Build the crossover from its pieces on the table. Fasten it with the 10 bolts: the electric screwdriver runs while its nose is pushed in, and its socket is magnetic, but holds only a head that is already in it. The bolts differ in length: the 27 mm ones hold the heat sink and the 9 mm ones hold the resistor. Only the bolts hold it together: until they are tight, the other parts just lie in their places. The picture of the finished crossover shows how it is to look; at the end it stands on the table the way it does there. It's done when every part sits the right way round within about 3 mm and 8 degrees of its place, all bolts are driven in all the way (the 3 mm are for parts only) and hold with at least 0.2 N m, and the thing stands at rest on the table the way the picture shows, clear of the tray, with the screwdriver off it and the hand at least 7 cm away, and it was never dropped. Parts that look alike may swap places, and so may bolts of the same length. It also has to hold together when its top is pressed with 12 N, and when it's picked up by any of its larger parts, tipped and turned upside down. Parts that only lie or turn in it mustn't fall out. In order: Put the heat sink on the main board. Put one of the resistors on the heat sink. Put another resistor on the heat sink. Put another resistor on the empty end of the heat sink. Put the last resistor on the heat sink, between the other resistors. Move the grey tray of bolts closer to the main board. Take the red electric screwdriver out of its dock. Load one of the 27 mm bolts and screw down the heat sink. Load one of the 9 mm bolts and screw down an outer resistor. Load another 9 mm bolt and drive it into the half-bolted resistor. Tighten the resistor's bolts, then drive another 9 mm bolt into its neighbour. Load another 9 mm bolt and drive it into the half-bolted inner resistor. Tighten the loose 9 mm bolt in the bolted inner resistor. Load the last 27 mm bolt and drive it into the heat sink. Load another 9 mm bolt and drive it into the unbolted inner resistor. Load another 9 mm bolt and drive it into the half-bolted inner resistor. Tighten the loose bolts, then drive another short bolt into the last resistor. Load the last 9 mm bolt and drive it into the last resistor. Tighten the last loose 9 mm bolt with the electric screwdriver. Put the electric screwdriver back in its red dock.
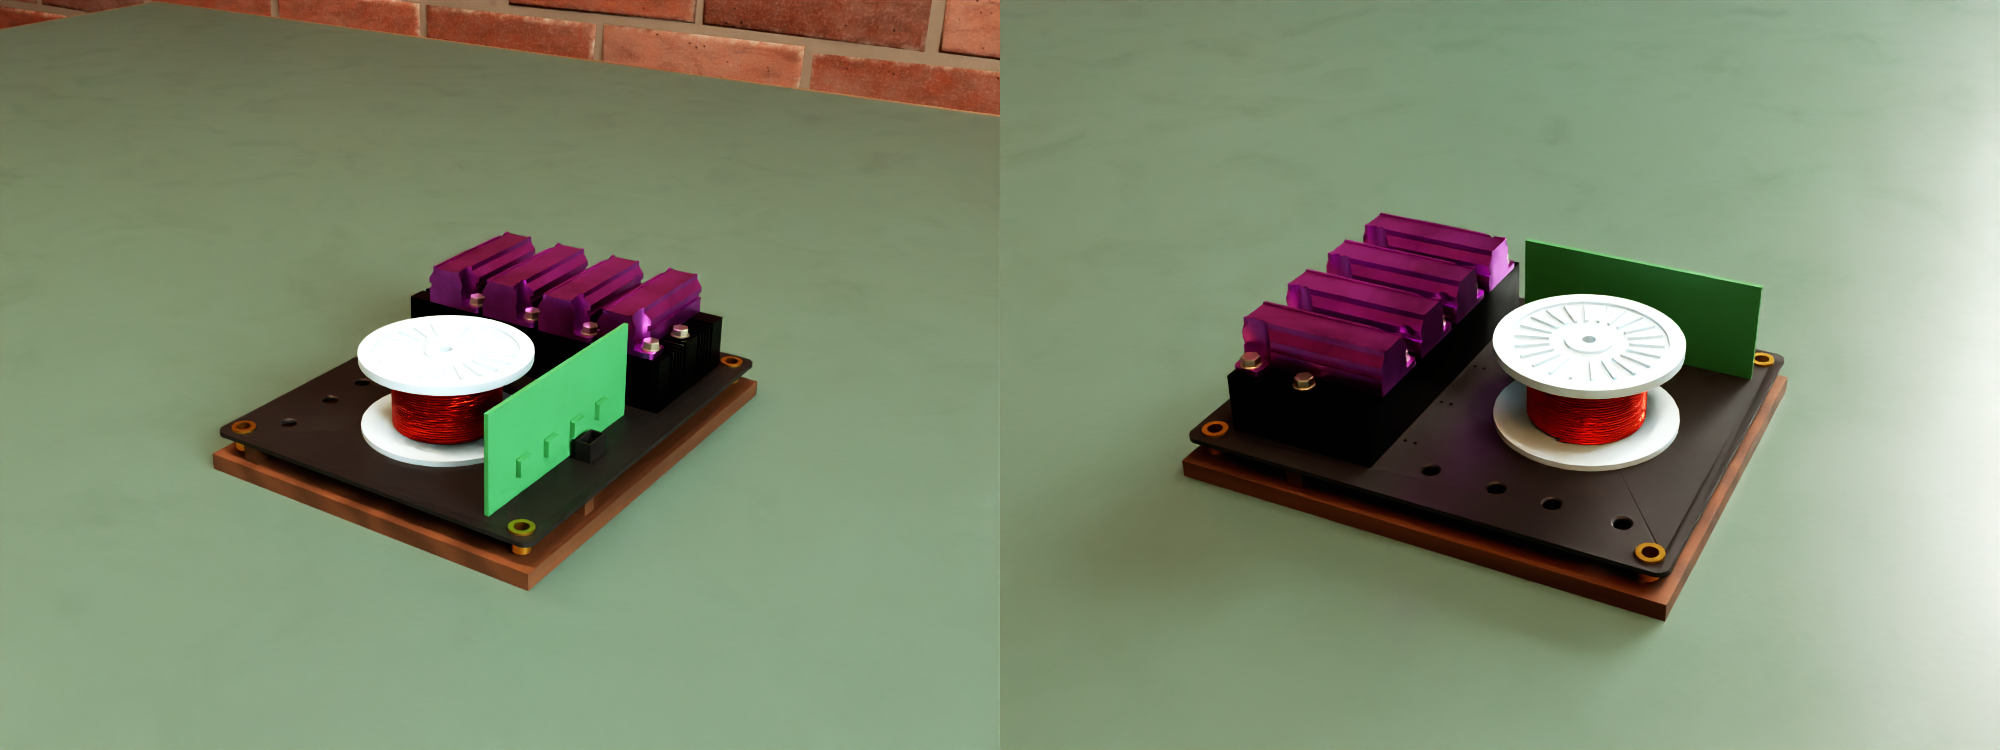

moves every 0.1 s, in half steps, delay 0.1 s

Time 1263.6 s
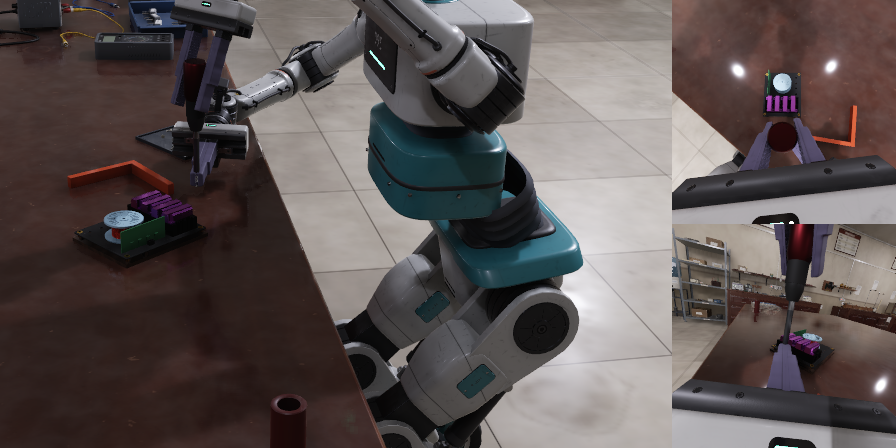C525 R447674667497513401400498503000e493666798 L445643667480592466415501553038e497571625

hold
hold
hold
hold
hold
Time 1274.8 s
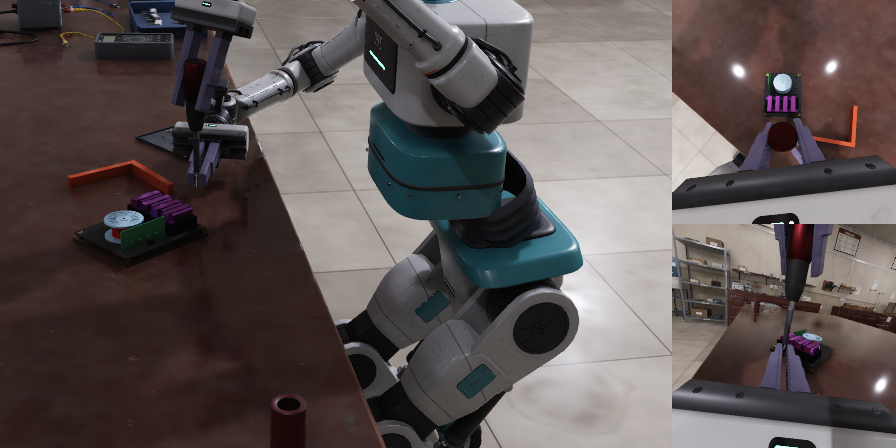C525 R447674667497513401400498503008e493666798 L445643667480592466415501553038e497571625

hold
hold
hold
hold
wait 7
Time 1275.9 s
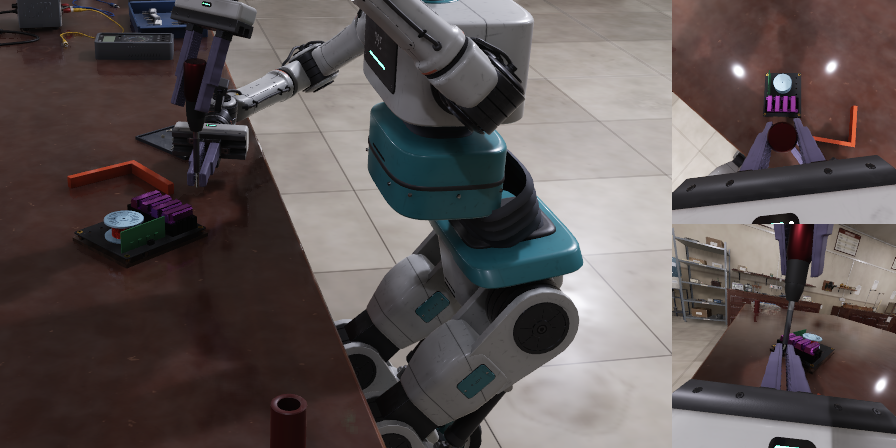C525 R447674667497513401400498503008e493666798 L445643667480592466415501553038e497571625

hold
hold
hold
hold
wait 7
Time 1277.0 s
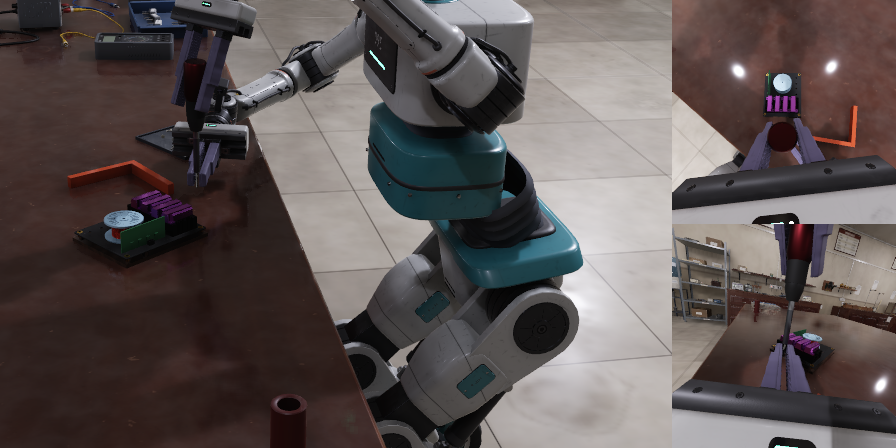C525 R447674667497513401400498503008e493666798 L445643667480592466415501553038e497571625

hold
hold
hold
hold
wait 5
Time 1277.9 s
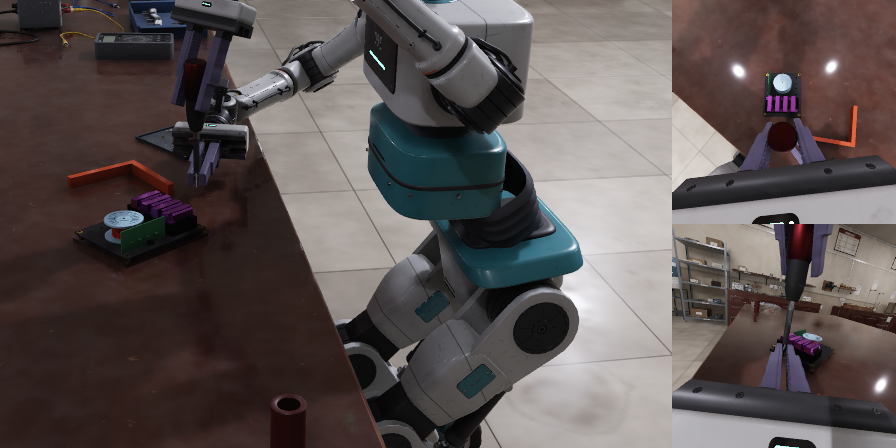C525 R447674667497513401400498503008e493666798 L445643667480592466415501553038e497571625

hold
hold
hold
hold
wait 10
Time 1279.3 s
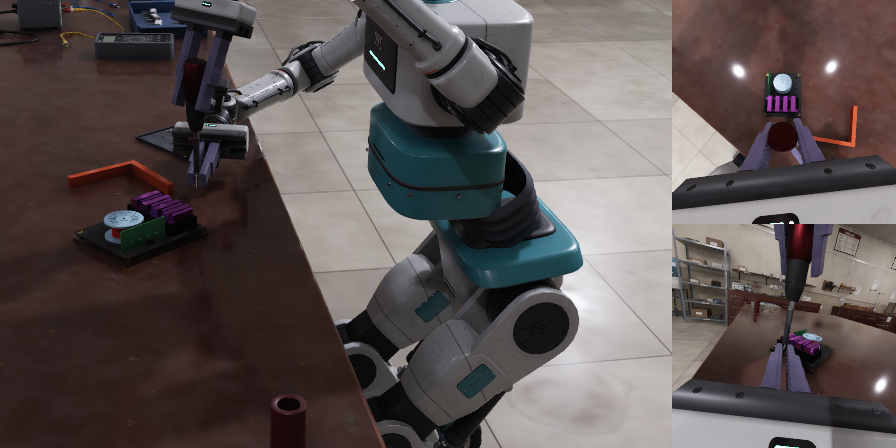C525 R447674667497513401400498503008e493666798 L445643667480592466415501553038e497571625

hold
hold
hold
hold
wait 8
